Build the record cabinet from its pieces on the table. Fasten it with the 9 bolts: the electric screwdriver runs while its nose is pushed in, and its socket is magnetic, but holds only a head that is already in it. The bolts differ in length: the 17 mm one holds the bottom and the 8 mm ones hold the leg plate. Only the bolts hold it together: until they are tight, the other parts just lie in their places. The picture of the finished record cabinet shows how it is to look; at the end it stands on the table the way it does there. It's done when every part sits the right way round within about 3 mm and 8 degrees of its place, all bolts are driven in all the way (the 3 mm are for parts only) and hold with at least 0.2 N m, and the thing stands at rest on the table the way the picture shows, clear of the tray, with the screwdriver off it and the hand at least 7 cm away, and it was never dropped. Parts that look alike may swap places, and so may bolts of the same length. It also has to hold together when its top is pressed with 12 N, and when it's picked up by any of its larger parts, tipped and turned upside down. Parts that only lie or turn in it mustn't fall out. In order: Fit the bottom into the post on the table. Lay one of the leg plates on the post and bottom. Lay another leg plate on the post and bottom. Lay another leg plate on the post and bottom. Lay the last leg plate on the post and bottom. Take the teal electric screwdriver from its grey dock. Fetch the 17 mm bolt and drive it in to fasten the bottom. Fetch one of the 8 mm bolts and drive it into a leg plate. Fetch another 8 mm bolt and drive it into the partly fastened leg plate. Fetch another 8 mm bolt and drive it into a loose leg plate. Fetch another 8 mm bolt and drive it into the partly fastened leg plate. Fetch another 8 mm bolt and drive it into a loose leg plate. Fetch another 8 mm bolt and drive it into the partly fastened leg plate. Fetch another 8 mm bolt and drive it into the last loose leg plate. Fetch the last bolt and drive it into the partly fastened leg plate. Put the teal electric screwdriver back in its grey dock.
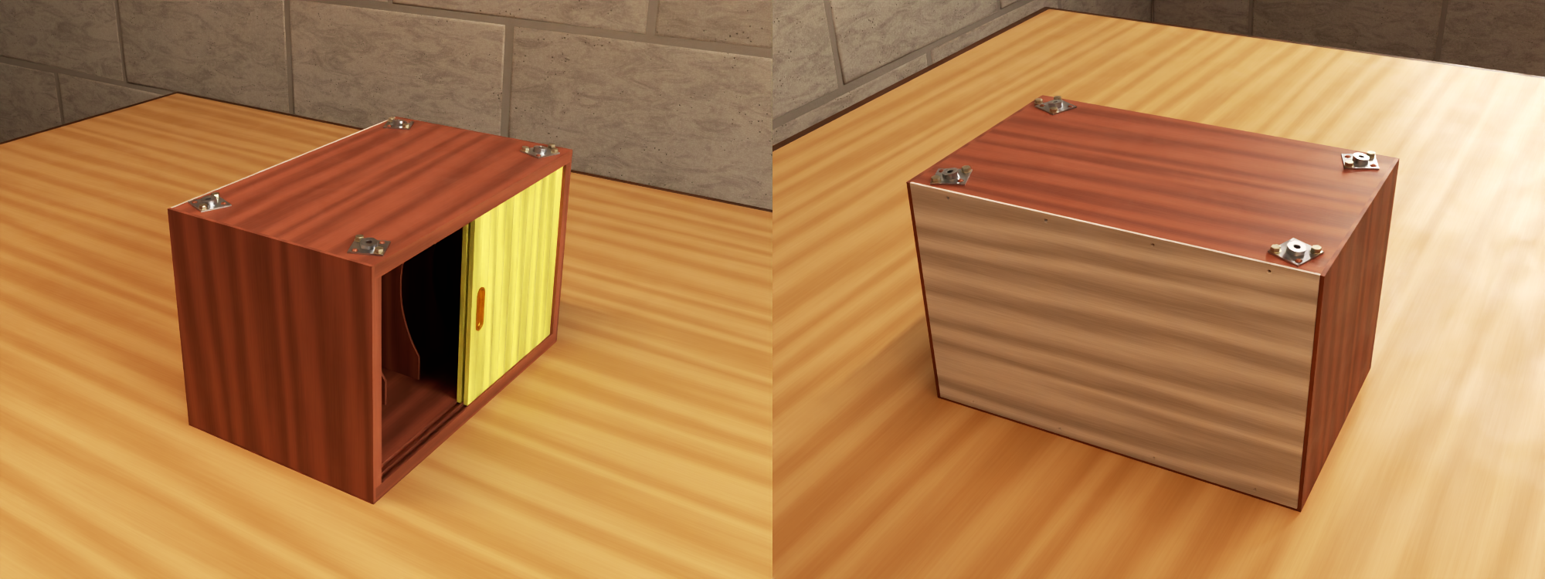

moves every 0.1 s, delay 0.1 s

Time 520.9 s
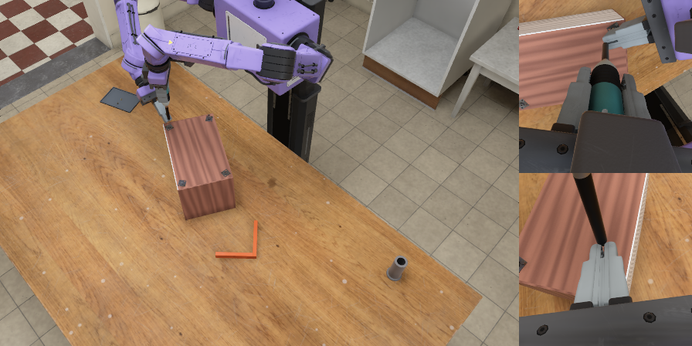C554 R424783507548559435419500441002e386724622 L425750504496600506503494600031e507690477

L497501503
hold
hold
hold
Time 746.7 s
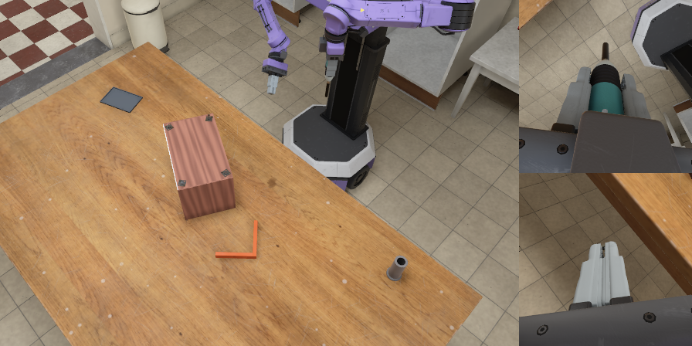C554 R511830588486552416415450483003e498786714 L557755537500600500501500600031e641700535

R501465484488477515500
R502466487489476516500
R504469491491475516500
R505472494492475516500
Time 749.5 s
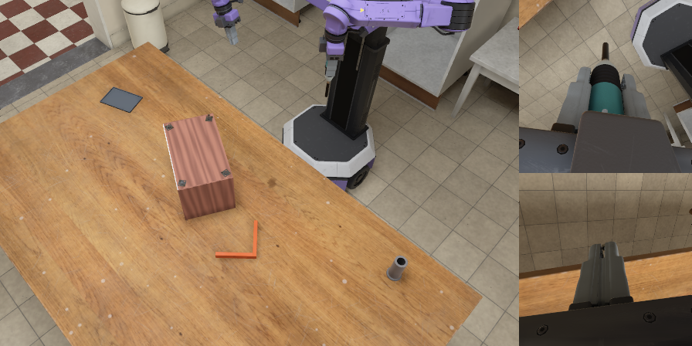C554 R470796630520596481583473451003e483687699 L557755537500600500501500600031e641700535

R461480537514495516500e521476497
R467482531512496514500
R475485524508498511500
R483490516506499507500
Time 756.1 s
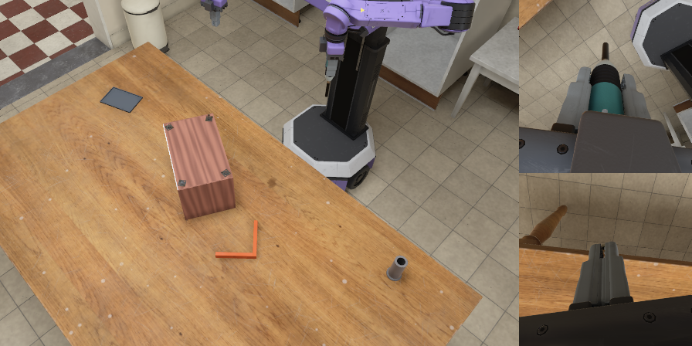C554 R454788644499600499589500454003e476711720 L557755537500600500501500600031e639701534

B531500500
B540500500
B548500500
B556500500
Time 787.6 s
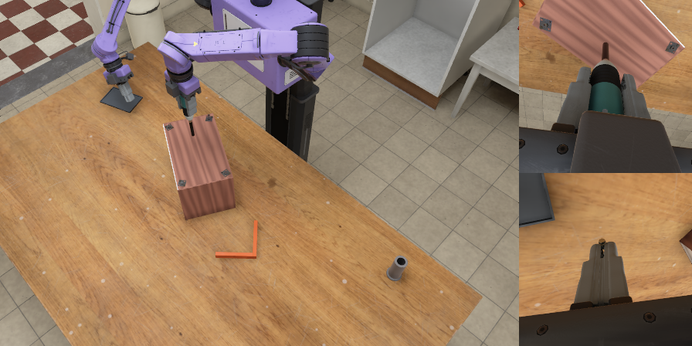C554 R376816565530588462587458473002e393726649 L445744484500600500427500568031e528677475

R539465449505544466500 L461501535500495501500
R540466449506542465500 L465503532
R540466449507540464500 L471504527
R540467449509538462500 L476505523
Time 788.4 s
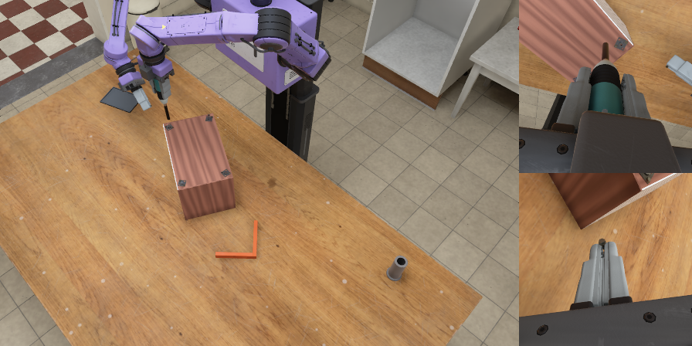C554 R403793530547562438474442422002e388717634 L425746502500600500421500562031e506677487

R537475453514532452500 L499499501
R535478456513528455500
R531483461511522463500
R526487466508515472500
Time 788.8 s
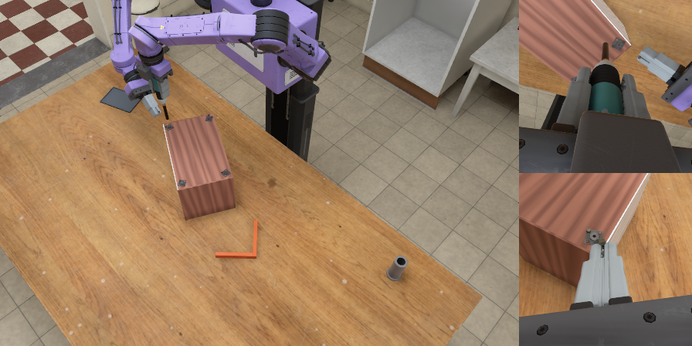C554 R414786516553549430431476432002e386717627 L424746502500600500421500562031e506677487

R520492474505509483500
R513496482
R508498490
hold
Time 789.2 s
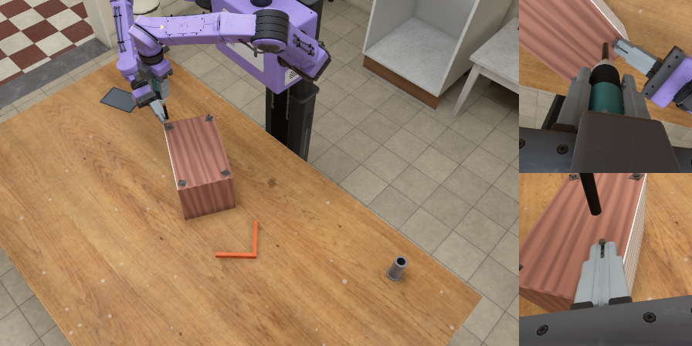C554 R421783507554541427419500441002e384718619 L424746502500600500421500562031e506677487

hold
hold
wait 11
L499500501
L497502504
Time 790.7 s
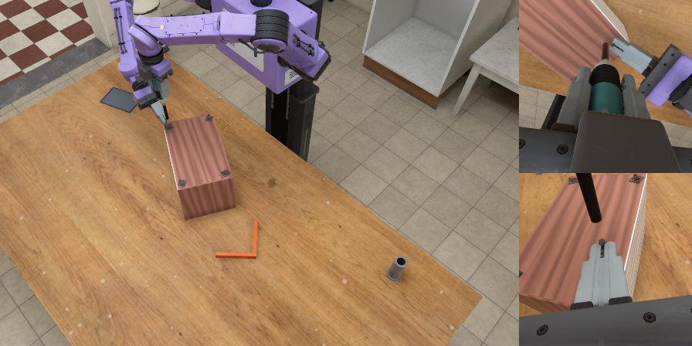C554 R422782506554541426419500441002e384719618 L424746502500600500421500562031e506677487

L495505506
L494507508
L495507507
L497506505
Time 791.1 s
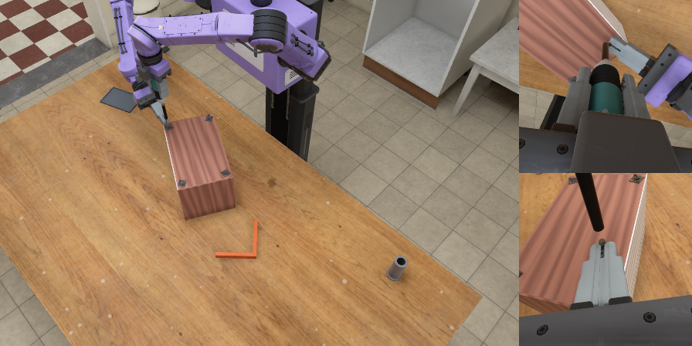C554 R422782506554541426419500441002e384719618 L422748504500600500421500562031e504678488

L499504502
hold
hold
hold
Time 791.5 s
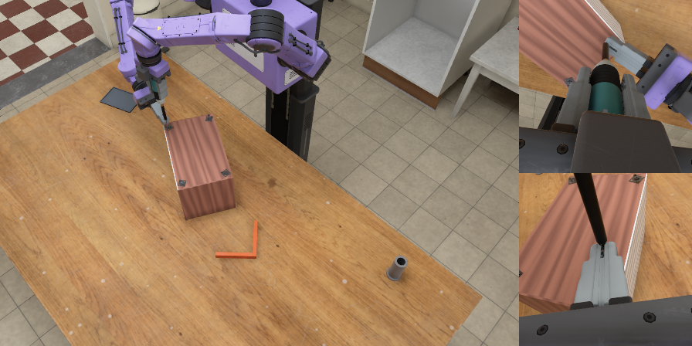C554 R422782506554541426419500441002e384719618 L422750505500600500421500561031e503678488

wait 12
L500500500
L500500500500507500500
L500501501500521500500
L500501501500533500500
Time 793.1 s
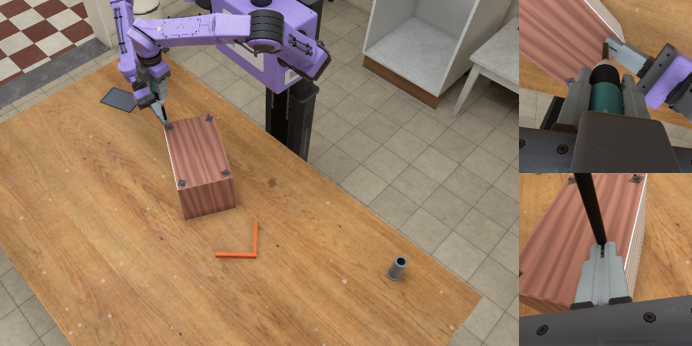C554 R422782506554541426419500441002e384719618 L422750505500600500423500564031e503679488

L500501501500541500500
L500500501500543500500
L500500501500544500500
L500499500501544500500
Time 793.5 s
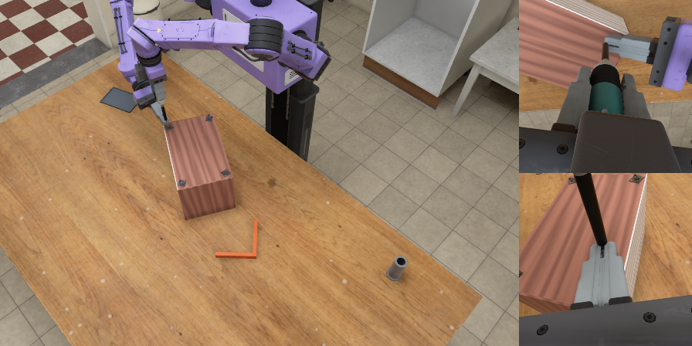C554 R422782505554541426419500441002e384719618 L422750505500600499459501591031e502682484

L500500500501544500500
L500500500501544500500
L502501500500544501500
L502500500500537501500
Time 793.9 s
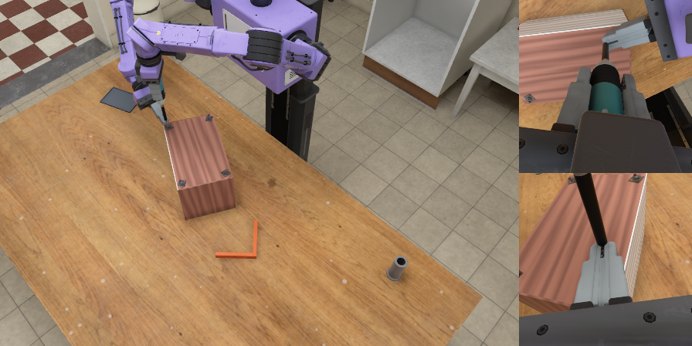C554 R422783505554541426419500441001e384719618 L422750505500600500514500599031e501687479

L501500500500523500500
hold
hold
L500500500500501500500
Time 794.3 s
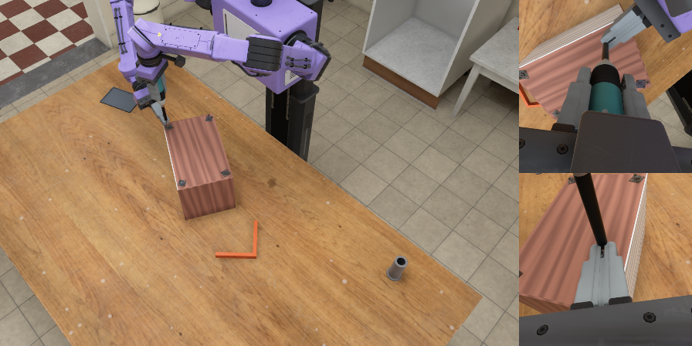C554 R422783505554541426419500441002e384719618 L422750505500600500534500594031e501688477

hold
hold
hold
hold
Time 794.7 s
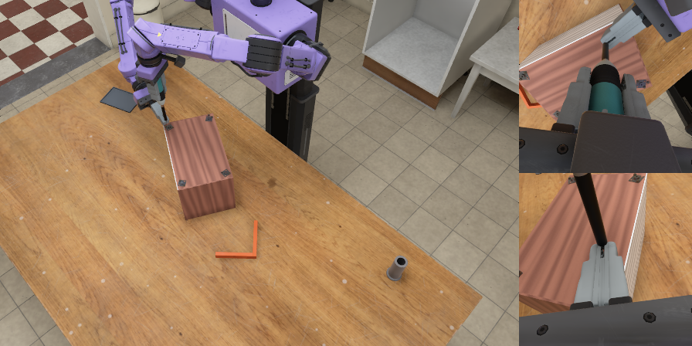C554 R422783505554541426419500441002e384719618 L422750505500600500534500594031e501689477

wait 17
R500499500499500500500
hold
hold
hold
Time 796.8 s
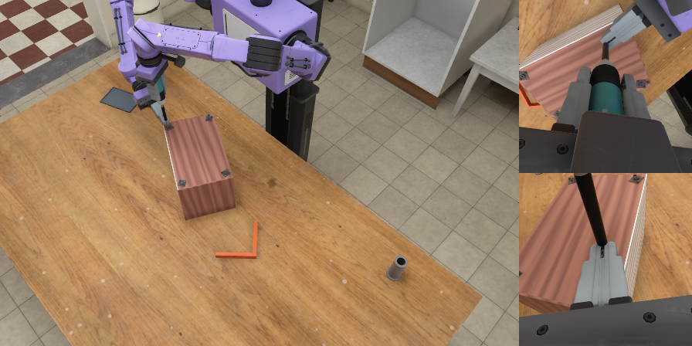C554 R422783505554540426419500441002e384719618 L422750505500600500534500594031e501689477

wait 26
R500499501500500500515
R500499501500500500508
hold
hold
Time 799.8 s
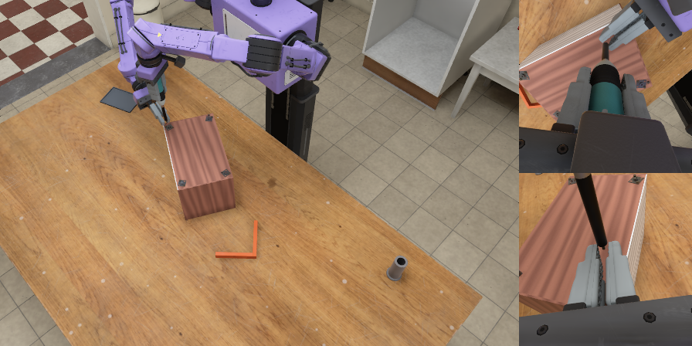C554 R422782506554540426419500441009e384719619 L422751505500600500534500594031e501689477

L500498500
R499499502 L500496500
R497498505 L501493499
R492494510 L504489497500498500500
R487491517500500500540 L510486492500496500500
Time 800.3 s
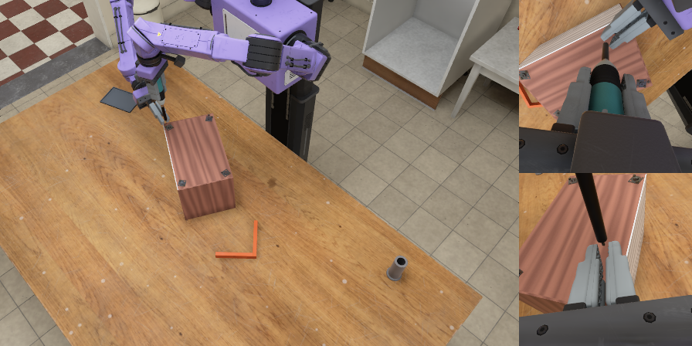C554 R421782507554540426419500441009e385718620 L422749505500600500534500594031e502688477

R478486526500500500540 L522486482500494500500
R471483534500500500533 L533489471500492500500e536493483
R464481539 L543495462500490500500
R463482541 L549502457500490500500e551502473
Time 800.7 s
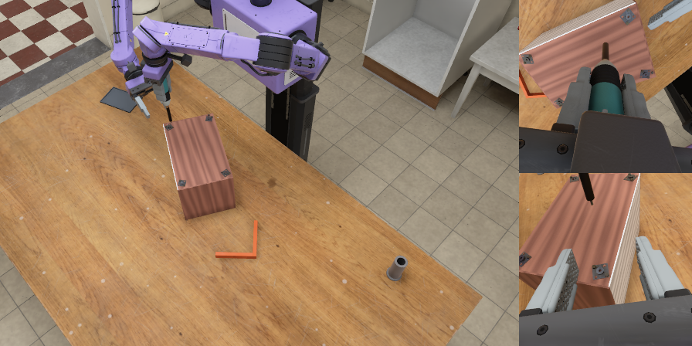C554 R414778515554540426419500441060e386716627 L429746499499600500527500596031e508686475

R463485539 L550509454500490499500
R468488534 L551513454500491499500
R475492525 L551517454500491499500e555516477
R484495516 L551519455500491499500
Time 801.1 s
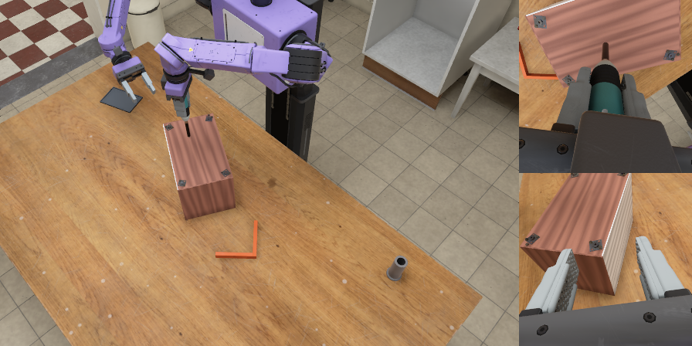C554 R402773527553540426419500442060e391715640 L445749484499600500517500599031e525687466

R492498508 L549522456500491499500
L546523458500491500500
L539523465500492500500e540524488
L530521474499493499500
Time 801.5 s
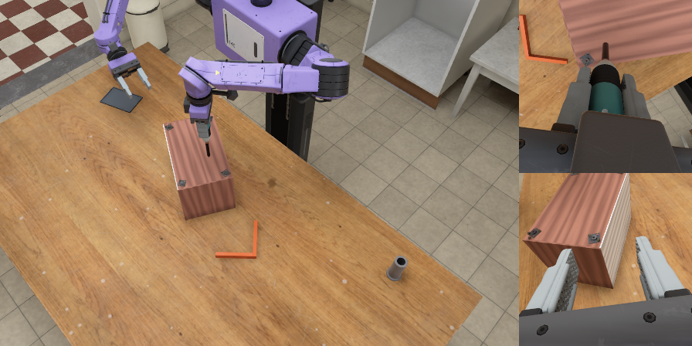C554 R399772530554540426419500441060e392715644 L462757468499600500505500600031e546696460

L520516484
L511511491
L506505496500499500500
hold
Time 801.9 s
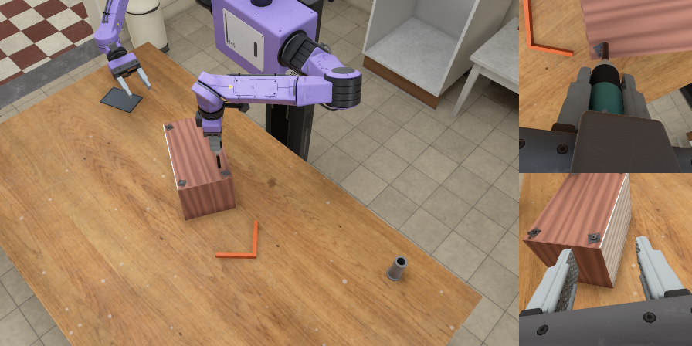C554 R399772530554540426419500441060e392715644 L468761464500600500501500600031e551699458

hold
hold
hold
hold
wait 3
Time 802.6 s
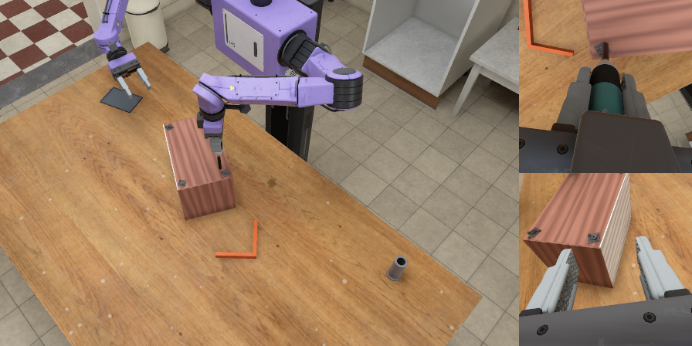C554 R399772530554540426419500441060e392715644 L468761464500600500501500600031e552700458

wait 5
L501500500
L501502500
L502504499
L503506499
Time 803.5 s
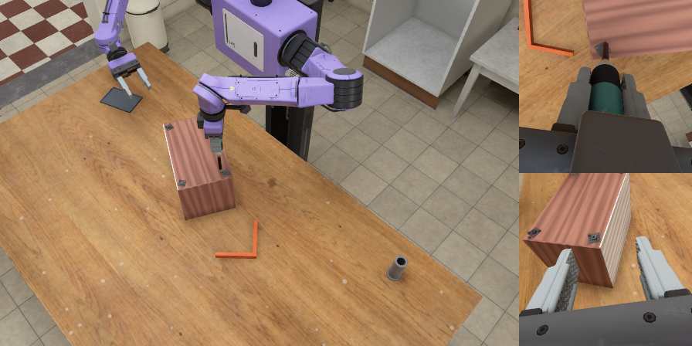C554 R399772530554540426419500441060e392715644 L468762464500600500501500600031e552700458

L503507499
L503506500
L501505500
L500503500
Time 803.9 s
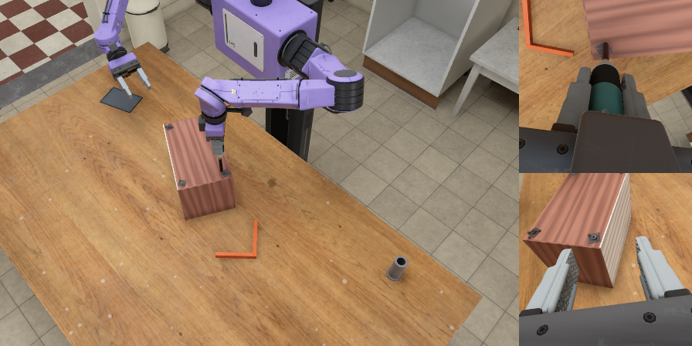C554 R399772530554540426419500441060e392715644 L469764463500600500501500600031e553701458

L500502500
L500501500
hold
hold
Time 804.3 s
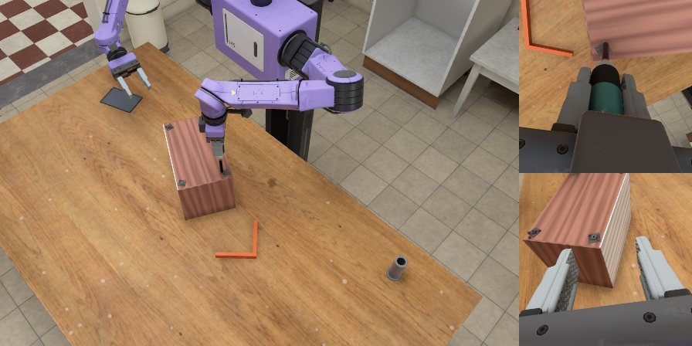C554 R399772530554540426419500441060e392715644 L469765463500600500501500600031e552701457

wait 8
L500500500
L500502500
L500504500
L500506500
L500506499
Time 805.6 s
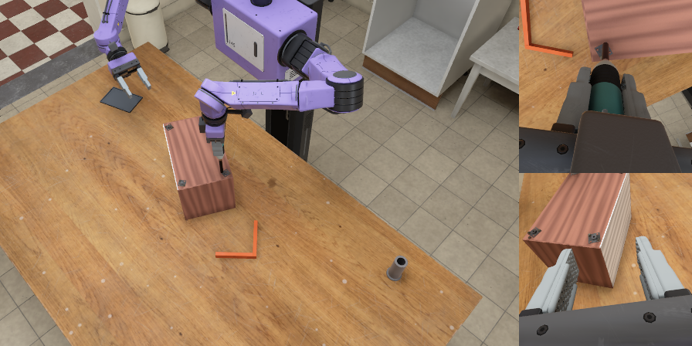C554 R399772530554540426419500441060e392715644 L469766463500600500501500600031e552701457

L500507499
L500506499
hold
hold
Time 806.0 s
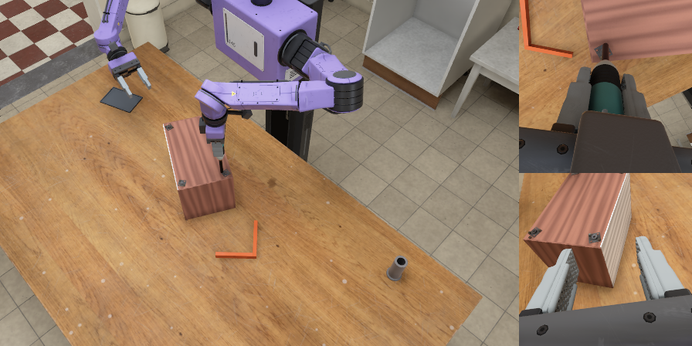C554 R399772530554540426419500441060e392715644 L469767463500600500501500600031e552702457

L500505499
hold
hold
hold
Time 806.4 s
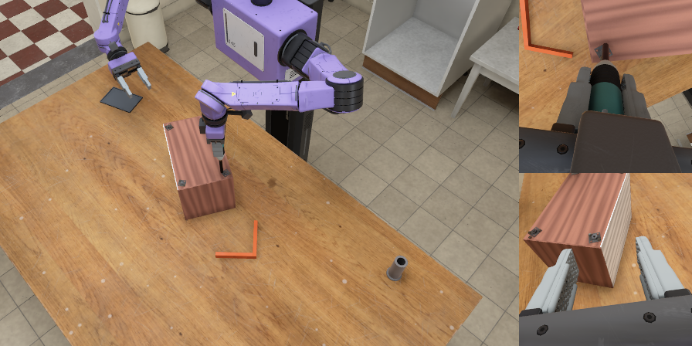C554 R399772530554540426419500441060e392715644 L469767463500600500501500600031e552702457

hold
hold
hold
hold
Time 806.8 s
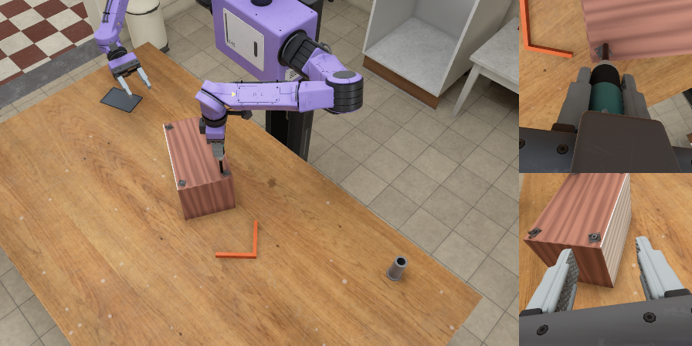C554 R399772530554540426419500441060e392715644 L469767463500600500501500600031e552702457

hold
L500505499
hold
hold
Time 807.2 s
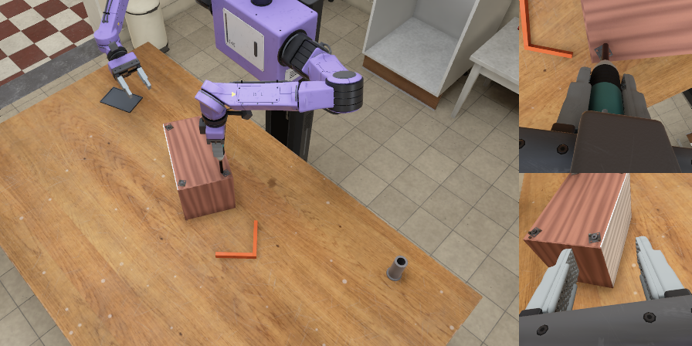C554 R399772530554540426419500441060e392715644 L469767463500600500501500600031e552702457

hold
L500505499
hold
hold
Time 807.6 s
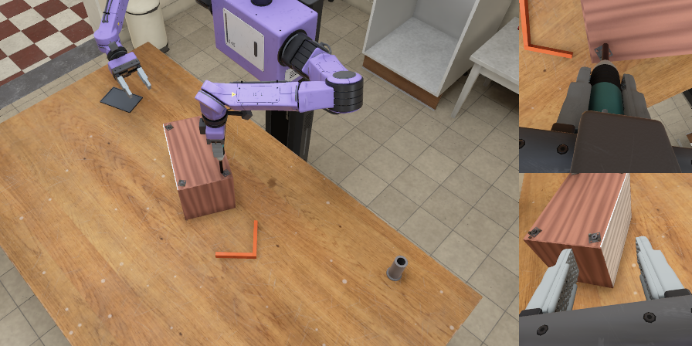C554 R399772530554540426419500441060e392715644 L469767463500600500501500600031e552702457

hold
hold
hold
hold
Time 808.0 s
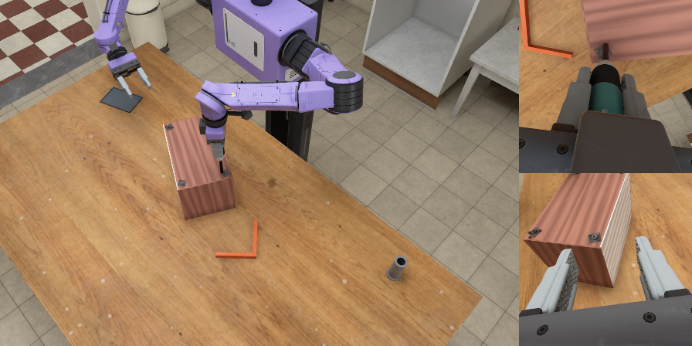C554 R399772530554540426419500441060e392715644 L469767463500600500501500600031e552702457

hold
hold
hold
hold
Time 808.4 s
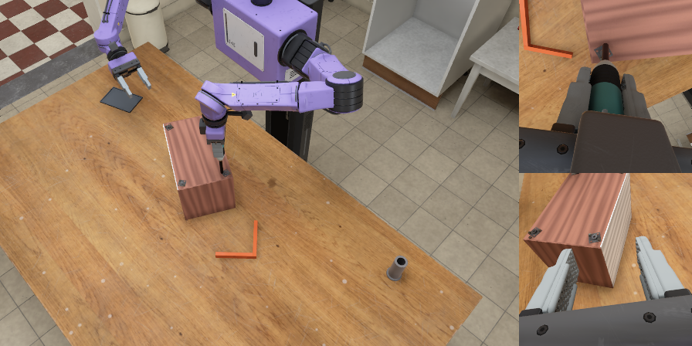C554 R399772530554540426419500441060e392715644 L469767463500600500501500600031e552702457

hold
hold
hold
hold
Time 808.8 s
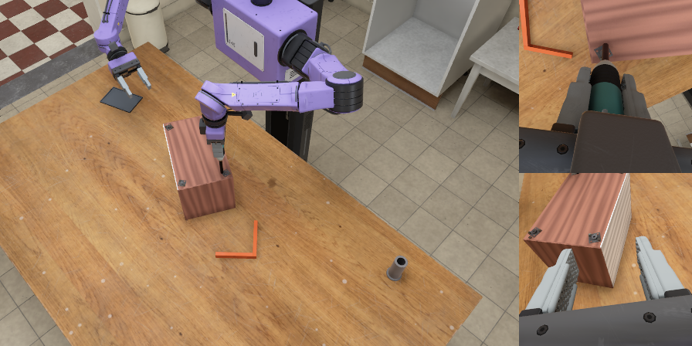C554 R399772530554540426419500441060e392715644 L469767463500600500501500600031e552702457

hold
hold
hold
hold
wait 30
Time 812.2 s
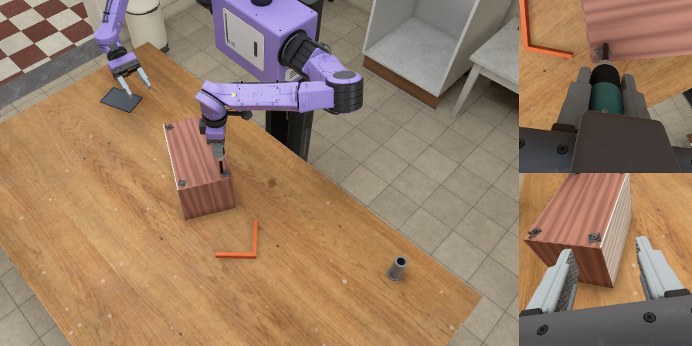C554 R399772530554540426419500441060e392715644 L469767463500600500501500600031e552702457

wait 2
L500503499
L500501499
L500497499
L500493500
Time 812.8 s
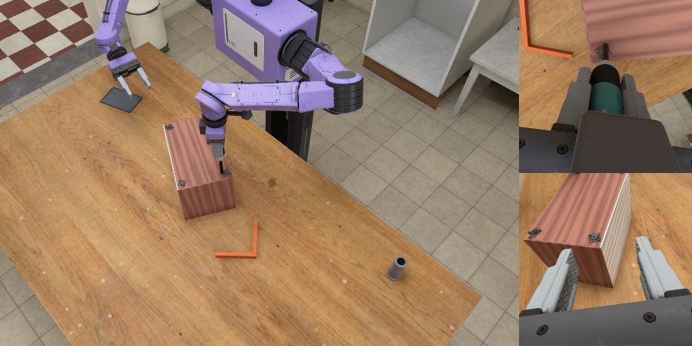C554 R399772530554540426419500441060e392715644 L469767463500600500501500600031e552702457

L500488500e501499501
L501483500
L508478499
L518479498
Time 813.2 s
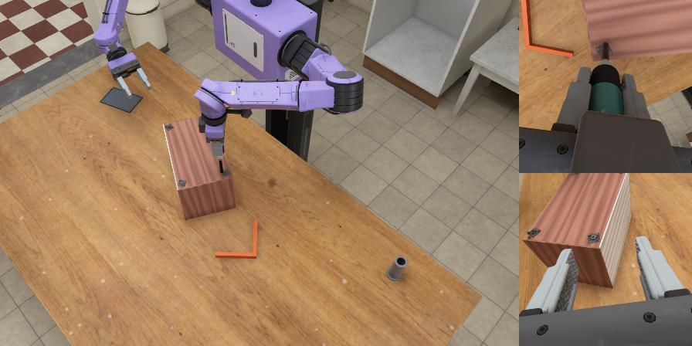C554 R399772530554540426419500441060e392715644 L469764463500600500501500600031e553701458

L534482495
L548487491
L559493488
L565497487e556556509
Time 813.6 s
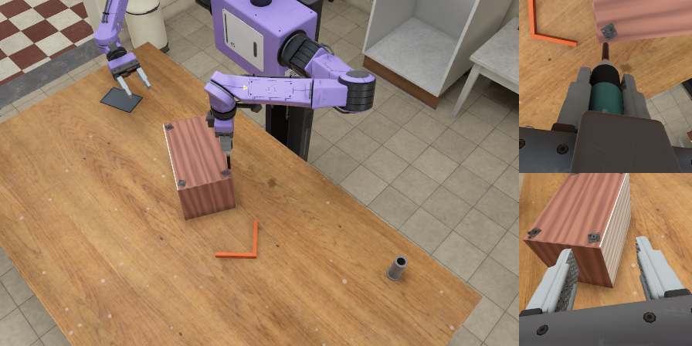C554 R399772530554540426419500441060e392715644 L478758462499600499501501600031e562704459

L566501487
L566504486
L566506484500498499500e538575523
Re500502501 L566507482500495499500
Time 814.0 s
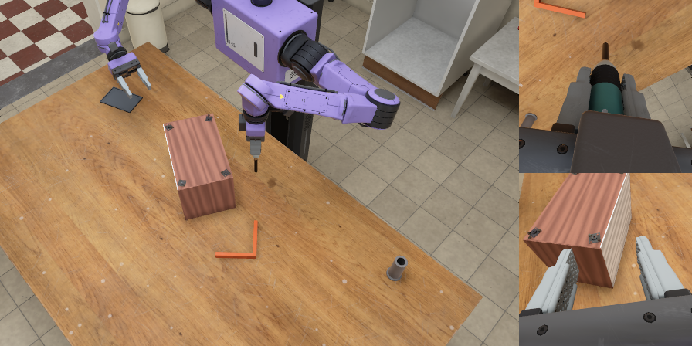C554 R399772530554540426419500441060e392715644 L502758457498600500501500600031e583732465

L566507479500490498500e535544537
L566507477500486498500e536527542
L566507476500483498500e535511544
L566508475500481498500e533505544
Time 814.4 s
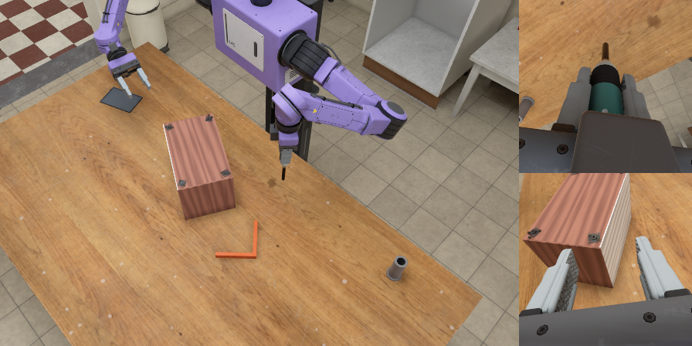C554 R399772530554540426419500441060e392715644 L523761450498600500490500600031e594745477

L566508473500479499500e529500542
L565508471500479499500e524497537
L563509469500479499500e519494533
L561510469499479499500e514492527
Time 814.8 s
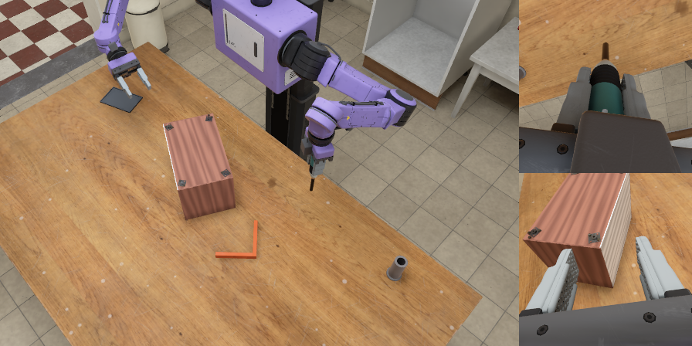C554 R399772530554540426419500441060e392716644 L541763442499600500471499596031e601746488

L560510467499479499500e511489521
L559511466499479499500
L558511463499479499500
L556511460500479499500
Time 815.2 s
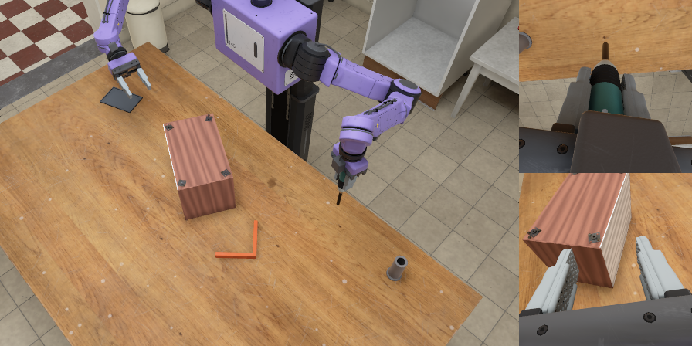C554 R399772530554540426419500441060e392716644 L561767432499600500449500586031e606743495

L555513459500478499500
L555514458500477499500
L553515458499475499500
L552516458499474499500
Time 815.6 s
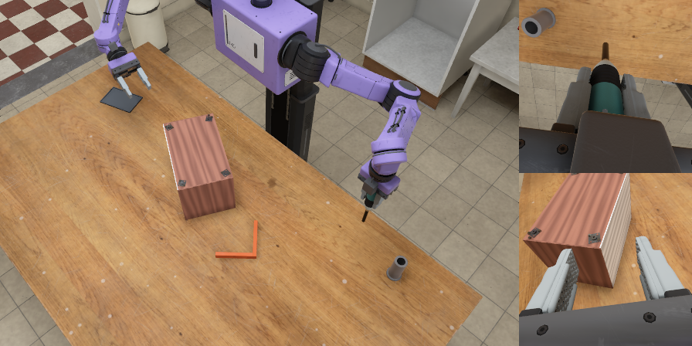C554 R399772530554540426419500441060e392716644 L579771419500600501430499572031e604744493

L550517458499472499500
L548519459499471499500
L542520463499473499500
L534519468499477499500
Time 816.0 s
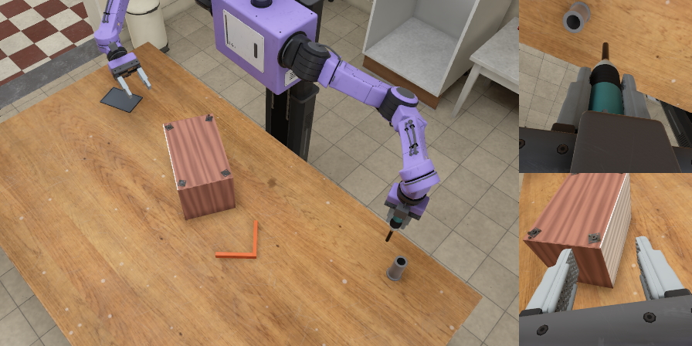C554 R399772530554540426419500441060e392716644 L597778404499600501410499543031e599743483

L524516478499485499500
L515511486499491499500
L508506493
hold
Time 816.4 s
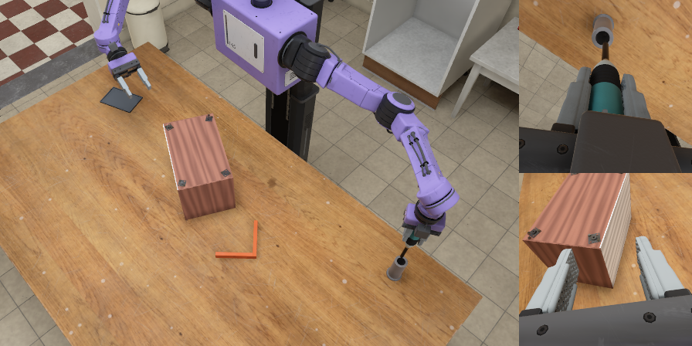C554 R399772530554540426419500441060e392716644 L605783396500600501404500527031e596741478

hold
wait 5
L500499501
L499502501
L499506502
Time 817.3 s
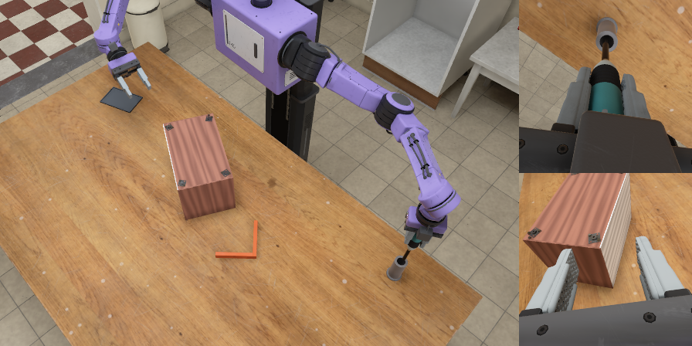C554 R399772530554540426419500441060e392716644 L605784396500600500404500527031e596741478

L498512502
L498519502
L499526501
L500532501e500509503
